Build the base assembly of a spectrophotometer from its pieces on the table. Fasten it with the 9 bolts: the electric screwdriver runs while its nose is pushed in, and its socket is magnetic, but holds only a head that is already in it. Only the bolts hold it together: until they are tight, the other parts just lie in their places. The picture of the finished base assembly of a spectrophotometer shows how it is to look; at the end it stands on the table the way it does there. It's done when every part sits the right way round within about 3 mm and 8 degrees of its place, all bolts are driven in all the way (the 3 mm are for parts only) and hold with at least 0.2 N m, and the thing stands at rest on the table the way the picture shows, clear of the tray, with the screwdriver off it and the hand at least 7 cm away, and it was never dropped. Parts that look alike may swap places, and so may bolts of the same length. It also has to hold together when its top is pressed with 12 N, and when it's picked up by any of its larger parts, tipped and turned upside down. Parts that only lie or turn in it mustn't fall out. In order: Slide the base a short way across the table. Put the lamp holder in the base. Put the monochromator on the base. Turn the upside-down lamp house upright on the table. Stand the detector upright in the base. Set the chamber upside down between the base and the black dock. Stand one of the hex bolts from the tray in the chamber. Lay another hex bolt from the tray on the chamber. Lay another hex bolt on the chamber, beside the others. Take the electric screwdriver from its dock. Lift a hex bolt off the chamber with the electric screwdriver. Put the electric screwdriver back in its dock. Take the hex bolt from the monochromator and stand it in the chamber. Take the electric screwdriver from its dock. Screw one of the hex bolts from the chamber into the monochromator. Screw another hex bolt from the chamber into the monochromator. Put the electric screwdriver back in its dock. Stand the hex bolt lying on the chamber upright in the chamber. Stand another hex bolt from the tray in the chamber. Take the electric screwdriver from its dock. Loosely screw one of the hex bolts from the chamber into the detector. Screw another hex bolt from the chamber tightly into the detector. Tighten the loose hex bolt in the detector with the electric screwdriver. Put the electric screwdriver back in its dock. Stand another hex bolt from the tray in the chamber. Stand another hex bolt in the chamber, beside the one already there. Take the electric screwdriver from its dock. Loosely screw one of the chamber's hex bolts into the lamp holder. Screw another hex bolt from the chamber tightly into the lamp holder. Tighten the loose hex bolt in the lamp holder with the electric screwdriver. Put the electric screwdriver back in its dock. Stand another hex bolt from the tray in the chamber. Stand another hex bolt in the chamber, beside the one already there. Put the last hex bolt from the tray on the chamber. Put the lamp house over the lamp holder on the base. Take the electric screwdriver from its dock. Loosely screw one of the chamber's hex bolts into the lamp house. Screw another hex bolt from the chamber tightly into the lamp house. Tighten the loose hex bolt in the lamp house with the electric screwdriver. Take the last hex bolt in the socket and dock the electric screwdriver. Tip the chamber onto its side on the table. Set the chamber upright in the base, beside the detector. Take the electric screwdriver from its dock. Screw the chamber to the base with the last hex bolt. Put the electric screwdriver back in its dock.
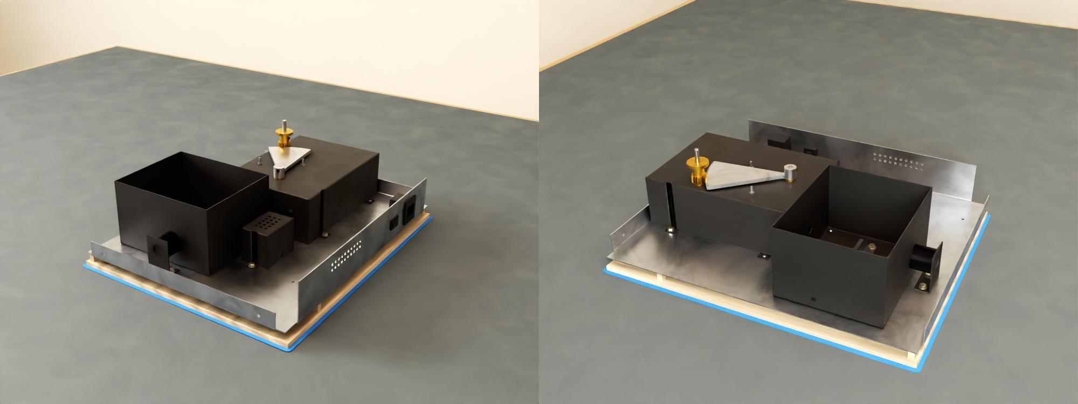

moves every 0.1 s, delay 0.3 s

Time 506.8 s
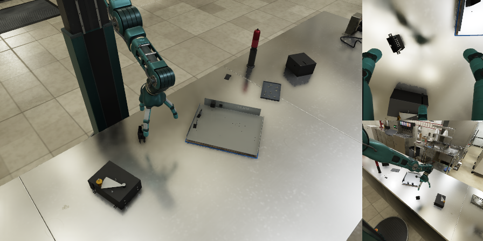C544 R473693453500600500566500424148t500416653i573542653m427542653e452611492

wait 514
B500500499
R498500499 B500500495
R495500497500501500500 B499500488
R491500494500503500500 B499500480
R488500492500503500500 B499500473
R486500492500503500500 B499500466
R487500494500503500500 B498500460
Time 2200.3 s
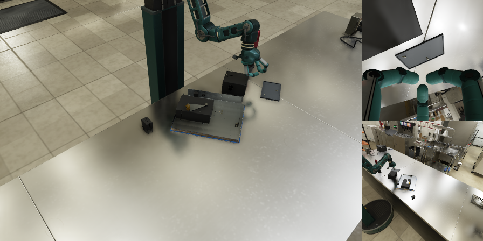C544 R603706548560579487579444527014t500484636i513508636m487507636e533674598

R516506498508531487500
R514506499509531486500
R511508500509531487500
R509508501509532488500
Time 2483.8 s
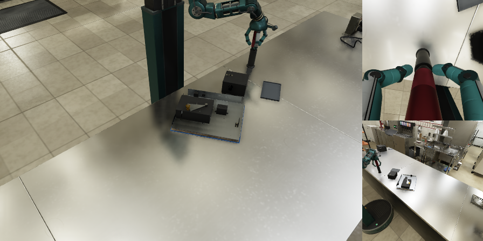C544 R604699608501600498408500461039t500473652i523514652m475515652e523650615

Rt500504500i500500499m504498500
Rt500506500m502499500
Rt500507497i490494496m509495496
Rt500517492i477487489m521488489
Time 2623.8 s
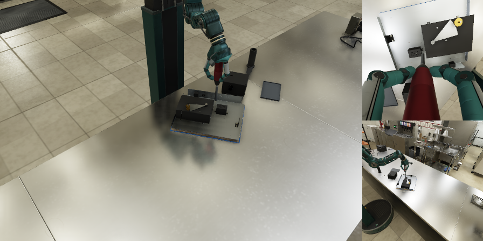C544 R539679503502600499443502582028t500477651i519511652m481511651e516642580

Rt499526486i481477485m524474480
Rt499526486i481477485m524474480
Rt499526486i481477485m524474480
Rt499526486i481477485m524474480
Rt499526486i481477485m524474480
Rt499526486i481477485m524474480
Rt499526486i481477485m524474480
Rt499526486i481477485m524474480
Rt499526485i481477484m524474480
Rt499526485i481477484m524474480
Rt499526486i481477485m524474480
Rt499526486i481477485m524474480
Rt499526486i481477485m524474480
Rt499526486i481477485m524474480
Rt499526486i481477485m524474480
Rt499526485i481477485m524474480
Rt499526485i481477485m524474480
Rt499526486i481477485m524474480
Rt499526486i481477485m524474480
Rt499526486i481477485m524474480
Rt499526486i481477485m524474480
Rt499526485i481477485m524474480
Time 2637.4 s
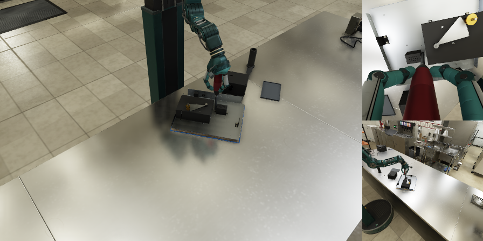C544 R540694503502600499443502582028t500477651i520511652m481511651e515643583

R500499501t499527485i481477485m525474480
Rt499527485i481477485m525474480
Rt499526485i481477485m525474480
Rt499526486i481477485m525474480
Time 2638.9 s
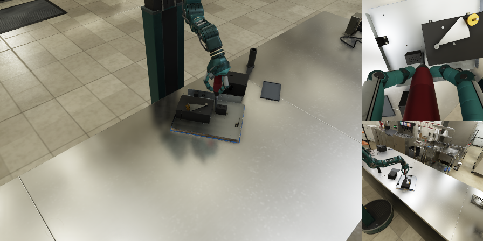C544 R540694503502600499443502582028t500477651i520511652m481511651e515643583

Rt499526486i481477485m525474480
Rt499526485i481477485m525474480
Rt499527485i481477485m525474480
Rt499527485i481477485m525474480
Rt499526485i481477485m525474479
Rt499526486i481477485m525474480
Rt499526485i481477485m525474479
Rt499526485i481477485m525474480
Rt499526485i481477485m525474480
Rt499526485i481477485m525474479
Rt499526485i481477485m525474479
Rt499526485i481477485m525474479
Rt499526485i481477485m525474479
Rt499526485i481477485m525474479
Rt499526485i481477485m525474479
Rt499526485i481477485m525474479
Rt499526485i481477485m525474479
Rt499526485i481477485m525474479
Rt499526485i481477485m525474479
Rt499526485i481477485m525474479
Rt499526485i481477485m525474479
Rt499526485i481477485m525474479
Rt499526485i481477485m525474479
Rt499526485i481477485m525474479
Rt499526485i481477485m525474479
Rt499526485i481477485m525474479
Rt499526485i481477485m525474479
Rt499526485i481477485m525474479
Rt499526485i481477485m525474479
Rt499526485i481477485m525474479
Rt499526485i481477485m525474479
Rt499526485i481477485m525474479
Rt499526485i481477485m525474479
Rt499526485i481477485m525474479
Rt499526485i481477485m525474479
Rt499526485i481477485m525474479
Rt499526485i481477485m525474479
Rt499526485i481477485m525474479
Rt499526485i481477485m525474479
Rt499526485i481477485m525474479
Rt499526485i481477485m525474479
Rt499526485i481477485m525474479
Rt499526485i481477485m525474479
Rt499526485i481477485m525474479
Rt499526485i481477485m525474479
Rt499526485i481477485m525474479
Rt499526485i481477485m525474479
Rt499526485i481477485m525474479
Rt499526485i481477485m525474479
Rt499526485i481477485m525474479
Rt499526485i481477485m525474479
Rt499526485i481477485m525474479
Rt499526485i481477485m525474479
Rt499526485i481477485m525474479
Rt499526485i481477485m525474479
Rt499526485i481477485m525474479
Rt499526485i481477485m525474479
Rt499526485i481477485m525474479
Rt499526485i481477485m525474479
Rt499526485i481477485m525474479
Rt499526485i481477485m525474479
Rt499526485i481477485m525474479
Rt499526485i481477485m525474479
Rt499526485i481477485m525474479
Rt499526485i481477485m525474479
Rt499526485i481477485m525474479
R500499500t499526485i481477485m525474479
Rt499526485i481477485m525474479
R500499501t499526485i481477485m525474479
Rt499526485i481477485m525474479
Rt499526485i481477485m525474479
Rt499526485i481477485m525474479
Rt499526485i481477485m525474479
Rt499526485i481477485m525474479
Rt499526485i481477485m525474479
Rt499526485i481477485m525474479
Rt499526485i481477485m525474479
Rt499526485i481477485m525474479
R500499501t499526485i481477485m525474479
R501501501t499526485i481477485m525474479
R501502500t499526485i481477485m525474479
Rt499526485i481477485m525474479
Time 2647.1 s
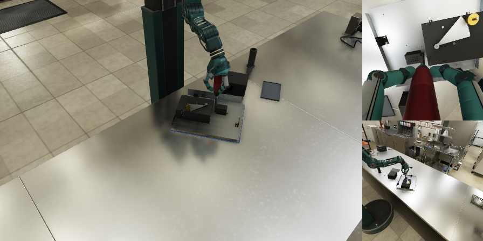C544 R540694503502600499443502582028t500477651i520511652m481511651e515644583

Rt499526486i481477485m525474479
Rt499526486i481477485m525474479
Rt499526486i481477485m525474479
Rt499526486i481477485m525474479
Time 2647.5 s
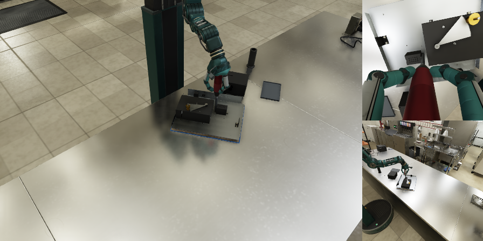C544 R540695503502600499443502582028t500478651i520511651m481511651e515643583

Rt499526486i481477485m525474479
Rt499526486i481477485m525474479
Rt499526486i481477485m525474479
Rt499526486i481477485m525474479
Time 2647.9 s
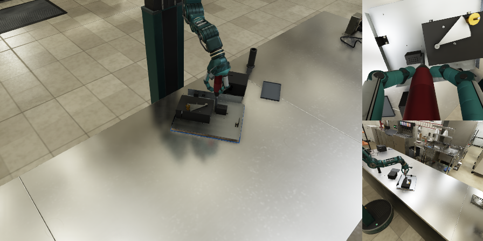C544 R540695503502600499443502582028t500478651i520511651m481511651e515643583

R500500500t499526486i481477485m525474479
R500498500t499526486i481477485m525474479
R500497500t499526486i481477485m525474479
Rt499526486i481477485m525474479
Rt499526486i481477485m525474479
Rt499526486i481477485m525474479
Rt499526486i481477485m525474479
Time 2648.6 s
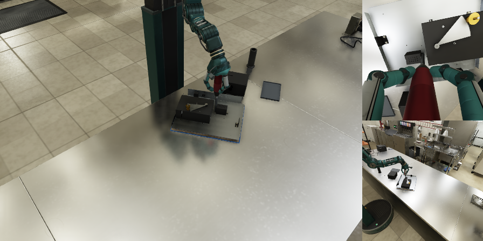C544 R540695503502600499443502582028t500478651i520511652m481511651e515644583

Rt499526486i481477485m525474479
Rt499526486i481477485m525474479
Rt499526486i481477485m525474479
Rt499526485i481477485m525474479
R499500500t499526485i481477485m525474479
R498501500t499526486i481477485m525474479
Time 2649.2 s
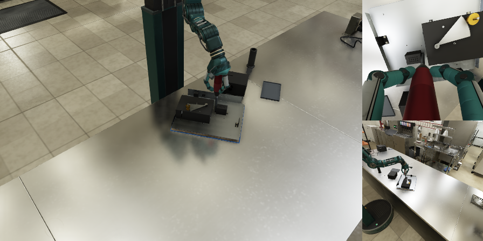C544 R540694503502600499443502582028t500478651i520511652m481511651e515643583

R499501500t499526486i481477485m525474479
Rt499526486i481477485m525474479
Rt499526486i481477485m525474479
Rt499526486i481477485m525474479
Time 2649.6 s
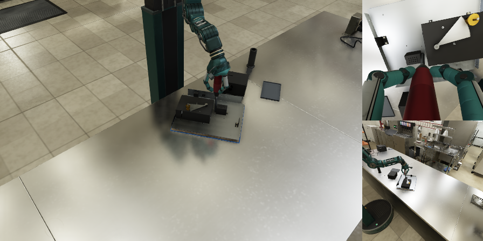C544 R540695503503600499443502582028t500478651i519511652m481511651e515643583

Rt499526486i481477485m525474479
Rt499526486i481477485m525474479
Rt499526486i481477485m525474479
Rt499526486i481477485m525474479
Rt499526486i481477485m525474479
Rt499526486i481477485m525474479
Rt499526486i481477485m525474479
Rt499526486i481477485m525474479
Rt499526486i481477485m525474479
Rt499526486i481477485m525474479
Rt499526486i481477485m525474479
Rt499526486i481477485m525474479
Rt499526486i481477485m525474479
Rt499526486i481477485m525474479
Rt499526486i481477485m525474479
Rt499526486i481477485m525474479
Rt499526486i481478485m525474479
Rt499526486i481478485m525474479
Rt499526486i481478485m525474479
Rt499526486i481478485m525474479
Rt499526486i481478485m525474479
Rt499526486i481478485m526474479
Rt499526486i481478485m526474479
Rt499526486i481478485m526474479
Rt499526486i481478485m525474479
Rt499526486i481478485m526474479
Rt499526486i481478485m526474479
Rt499526486i481478485m526474479
Rt499526486i481478485m526474479
Rt499526486i481478485m526474479
Rt499526486i481478485m526474479
Rt499526486i481478485m526474479
Rt499526486i481478485m526474479
Rt499526486i481478485m526474479
Rt499526486i482478485m526474479
Rt499526486i482478485m526474479
Rt499526486i481478485m526474479
Rt499526486i481478486m526474479
Rt499526486i481478486m526474479
Rt499526486i481478486m526474479
Rt499526486i481478486m526474479
Rt499526486i481478486m526474479
Rt499526486i481478486m526474479
Rt499526486i481478486m526474479
Rt499526486i481478486m526474479
Rt499526486i481478486m526474479
Rt499526486i481478486m526474479
Rt499526486i481478486m526474479
Rt499526486i481478486m526474479
Rt499526486i481478486m526474479
Rt499526486i481478486m526474479
Rt499526486i481478486m526474479
Rt499526486i481478486m526474479
Rt499526486i481478486m526474479
Rt499526486i481478486m526474479
Rt499526486i481478486m526474479
Rt499526486i481478486m526474479
Rt499526486i481478486m526474479
Rt499526486i481478486m526474479
Rt499526486i481478486m526474479
Rt499526486i481478486m526474479
Rt499526486i481478486m526474479
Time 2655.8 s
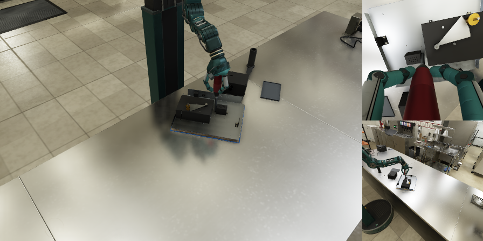C544 R540695503503600499443502582028t500478651i520511651m481511651e515643583

Rt499526486i481478486m526474479
Rt499526486i481478486m526474479
Rt499526486i481478486m526474479
Rt499526486i481478486m526474479
Rt499526486i481478486m526474479
Rt499526486i481478486m526474479
Rt499526486i481478486m526474479
Rt499526486i481478486m526474479
Rt499526486i481478486m526474479
Rt499526486i481478486m526474479
Rt499526486i481478486m526474479
Rt499526486i481478486m526474479
Rt499526486i481478486m526474479
Rt499526486i481478486m526474479
Rt499526486i481478486m526474479
R500500500t499526486i481478486m526474479
R500501501t499526486i481478486m526474479
R500502501t499526486i481478486m526474479
R500504501t499526486i481478486m526474479
R500505500t499525486i481478486m526474479
R500505500t499525486i481478486m526474479
Rt499526486i481478486m526474479
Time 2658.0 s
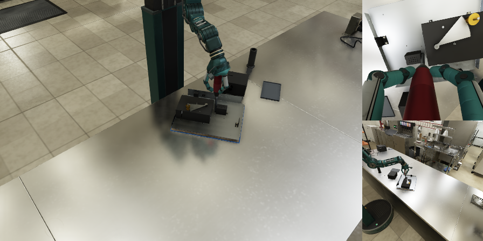C544 R540695503503600499443503582028t500478651i520511651m481511651e515644583

Rt499526486i481478486m526474479
Rt499526486i481478486m526474479
Rt499525486i481478486m526474479
Rt499525486i481478486m526474479
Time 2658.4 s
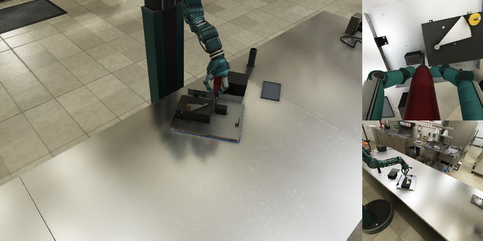C544 R540696503503600499443503582028t500478651i520511651m481511651e515643583

Rt499526486i481478486m526474479
Rt499526486i481478486m526474479
Rt499526486i481478486m526474479
Rt499526486i481478486m526474479
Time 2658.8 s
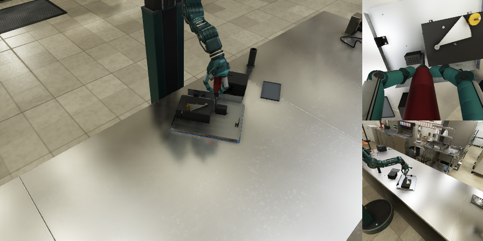C544 R540696503503600499443503582028t500478651i520511651m481511651e515643583

R500500501t499526486i481478486m526474479
R500499500t499526486i481478486m526474479
R500500500t499525486i481478486m526474479
R500500500t499526486i481478486m526474479
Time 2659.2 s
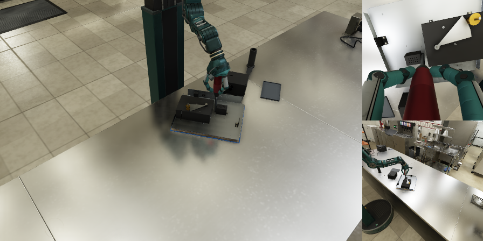C544 R540695503503600499443503582028t500478651i520511651m481511651e515643583

Rt499526486i481478486m526474479
Rt499526486i481478486m526474479
Rt499526486i481478486m526474479
Rt499526486i481478486m526474479
Rt499526486i481478486m526474479
Rt499526486i481478486m526474479
Rt499526486i481478486m526474479
Rt499526486i481478486m526474479
Rt499526486i481478486m526474479
Rt499526486i481478486m526474479
R500501500t499526486i481478486m526474479
R500503501t499526486i481478486m526474479
R500505501t499526486i481478486m526474479
Rt499525486i481478486m526474479
Rt499525486i481478485m526474478
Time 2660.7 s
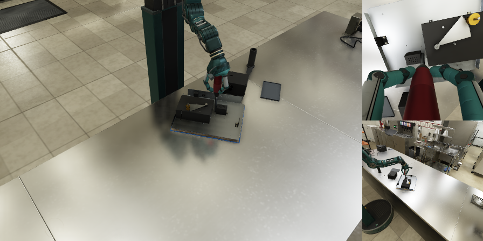C544 R540695503503600499443503582028t500478651i520511651m481511651e515644583

R500504500t499525486i481478486m526474479
Rt499526486i482478486m526474479
Rt499526486i482478486m526474479
Rt499526486i481478486m526474479
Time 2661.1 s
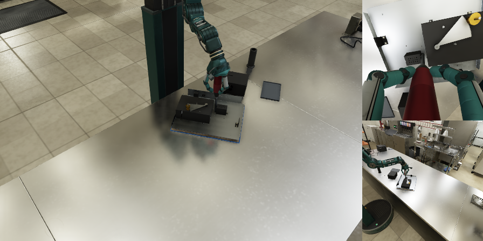C544 R540696503503600498443503582028t500478651i520511651m481511651e515644583

R500504500t499525486i481478486m526474479
Rt499525486i481478485m526474478
Rt499526486i481478486m526474479
Rt499526486i482478486m526474479
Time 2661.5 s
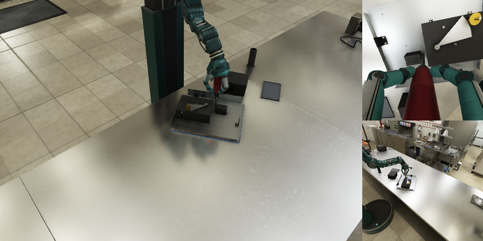C544 R540696503503600499443503582028t500478651i520511651m481511651e515643583

Rt499526486i482478486m526474479
Rt499525486i481478486m526474479
Rt499525486i481478486m526474479
R500503501t499526486i481478486m526474479
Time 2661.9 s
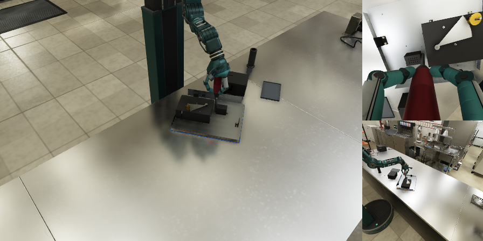C544 R540696503503600499443503582028t500478651i520511651m481511651e515643583

Rt499526486i482478486m526474479
Rt499526486i482478486m526474479
Rt499525486i481478485m526474478
Rt499526486i481478486m526474479
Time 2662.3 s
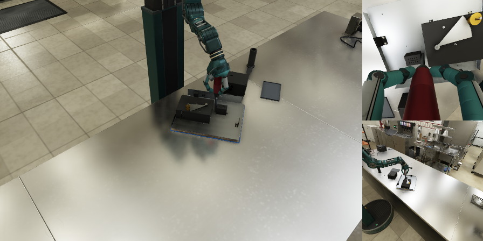C544 R540696503503600499443503582028t500478651i520511651m481511651e515644583

Rt499527485i481478486m526474479
R500504500t499525486i481478485m526474478
Rt499525487i481478486m526474479
Rt499525487i481478486m526474479
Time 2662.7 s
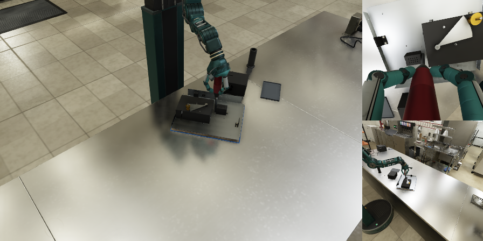C544 R540696503503600498443503582028t500478651i520511651m481511651e515644583

Rt499526486i481478486m526474479
Rt499526486i481478486m526474479
Rt499526486i481478486m526474479
Rt499525486i481478485m526474478
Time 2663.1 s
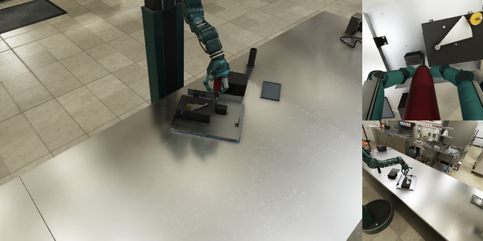C544 R540697503503600499443503582028t500478651i520511651m481511651e515643583

Rt499525486i481478485m526474478
Rt499525486i481478486m526474479
Rt499526486i481478486m526474479
Rt499526486i481478486m526474479
Rt499525486i481478486m526474479
Rt499525487i481478486m526474479
Rt499525486i481478486m526474479
Rt499526486i481478486m526474479
Rt499526486i481478486m526474479
Rt499525486i481478486m526474479
R500502501t499525487i481478486m526474479
R499499501t499525486i481478486m526474479
R499498500t499526486i481478486m526474479
Rt499526486i481478486m526474479
R500500500t499525486i481478485m526474478
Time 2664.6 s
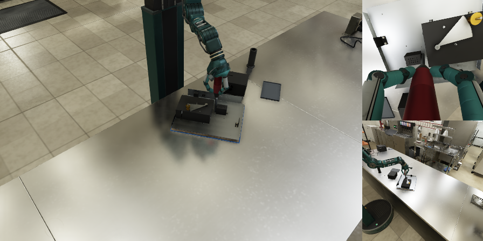C544 R540696503503600499443503582028t500477651i520511651m481511651e515644583

Rt499525486i481478485m526474478
Rt499525486i481478486m526474479
Rt499526486i481478486m526474479
Rt499526486i481478486m526474479
Rt499525486i481478486m526474479
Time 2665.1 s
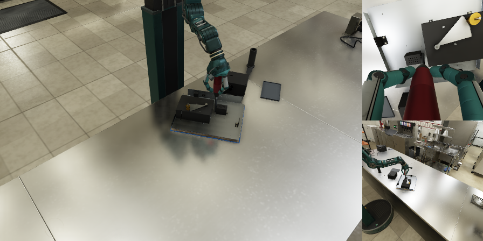C544 R540696503503600499443503582028t500477651i520511651m481511651e515644583

Rt499525486i481478485m526474478
Rt499526486i481478486m526474479
Rt499526486i481478486m526474479
Rt499525486i481478486m526474479
Rt499525486i481478485m526474478
Rt499526486i481478486m526474479
Rt499526486i481478486m526474479
Rt499525486i481478486m526474479
Rt499525486i481478486m526474478
Rt499526486i481478486m526474479
Rt499526486i481478486m526474479
Rt499525486i481478486m526474479
Rt499525486i481478486m526474478
Rt499526486i481478486m526474479
Rt499526486i481478486m526474479
Rt499525486i481478486m526474479
Rt499525486i481478486m526474478
Rt499526486i481478486m526474479
Rt499526486i481478486m526474479
Rt499525486i481478486m526474479
Rt499525486i481478486m526474478
Rt499526486i481478486m526474479
Rt499526486i481478486m526474479
Rt499525486i481478486m526474479
Rt499525486i481478486m526474478
Rt499526486i481478486m526474478
Rt499526486i481478486m526474479
Rt499525486i481478486m526474479
Rt499525486i481478486m526474478
Rt499526486i481478486m526474478
Rt499526486i481478486m526474479
R500498500t499525486i481478486m526474479
R500493500t499525486i481478486m526474478
R500484500t499526486i481478486m526474479
R499472501t499526485i481478485m526474478
R498464501t499526485i481478485m526474478
R498458500t499526486i481478486m526474479
R505458498500499501500t499526486i481478486m526474479
